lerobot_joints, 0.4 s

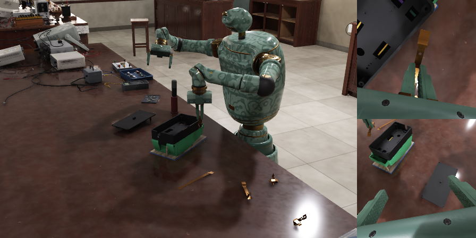R joints 92 65 -58 117 123 -74 0, 524 -186 308, 38 66 -64, 91 -37 16, 110. L joints 99 54 -80 100 133 -123 -30, 520 296 168, -4 0 -100, -88 47 3, 7. Torso joints 229. Base. Camera 1318 1799 843, -39 -84 -37, -91 42 -1
{"right_j1.pos": 91.8, "right_j2.pos": 64.9, "right_j3.pos": -57.7, "right_j4.pos": 116.5, "right_j5.pos": 123.5, "right_j6.pos": -73.5, "right_j7.pos": -0.4, "right_grip.pos": 100, "left_j1.pos": 99.4, "left_j2.pos": 54.3, "left_j3.pos": -80.0, "left_j4.pos": 99.9, "left_j5.pos": 133.0, "left_j6.pos": -122.6, "left_j7.pos": -30.0, "left_grip.pos": 6, "t1.pos": 229.0, "forward.pos": 0.0, "left.pos": 0.0, "turn_left.pos": 0.0}

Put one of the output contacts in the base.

{"right_j1.pos": 91.7, "right_j2.pos": 64.9, "right_j3.pos": -57.7, "right_j4.pos": 116.6, "right_j5.pos": 123.5, "right_j6.pos": -73.5, "right_j7.pos": -0.4, "right_grip.pos": 100, "left_j1.pos": 95.1, "left_j2.pos": 44.9, "left_j3.pos": -74.9, "left_j4.pos": 96.2, "left_j5.pos": 128.6, "left_j6.pos": -124.0, "left_j7.pos": -51.0, "left_grip.pos": 0, "t1.pos": 229.1, "forward.pos": 0.0, "left.pos": 0.0, "turn_left.pos": 0.0}
